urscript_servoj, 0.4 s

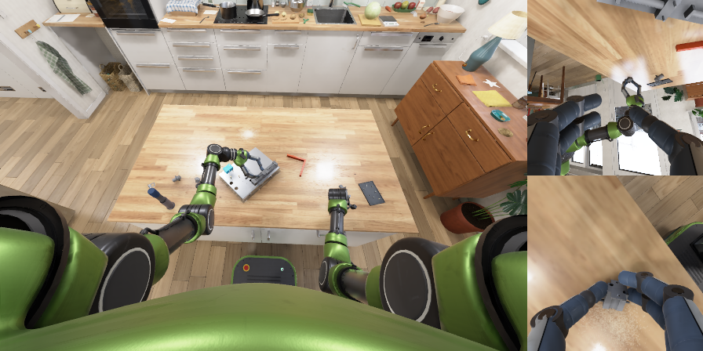R joints 16 -2 82 -26 -52 -156, 430 -385 30, -22 -13 -97, -82 56 11, 15, tips 0 -16 145, 12 12 145, -12 19 147. L joints 4 22 61 73 -76 148, 565 46 203, -38 -76 -53, 84 -52 14, 32, tips 0 25 145, 12 -24 147, -12 -24 147. Torso joints 749. Base. Camera 101 2 978, 50 2 -87, 4 -100 0
servoj([0.2728, -0.0384, 1.4241, -0.4517, -0.9152, -2.7202]) # right
rq_move(226) # right
set_thumb([0.000, -0.016, 0.145]) # right
set_index([0.012, 0.012, 0.145]) # right
set_middle([-0.012, 0.019, 0.147]) # right
servoj([0.0623, 0.3795, 1.0564, 1.2693, -1.3292, 2.5777]) # left
rq_move(191) # left
set_thumb([0.000, 0.025, 0.145]) # left
set_index([0.012, -0.024, 0.147]) # left
set_middle([-0.012, -0.024, 0.147]) # left
set_torso([0.749])
set_base([0.000, 0.000, 0.0000])

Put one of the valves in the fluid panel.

servoj([0.2706, -0.0524, 1.5040, -0.4324, -0.9750, -2.7526]) # right
rq_move(255) # right
set_thumb([0.000, -0.011, 0.143]) # right
set_middle([-0.012, 0.011, 0.145]) # right
rq_move(190) # left
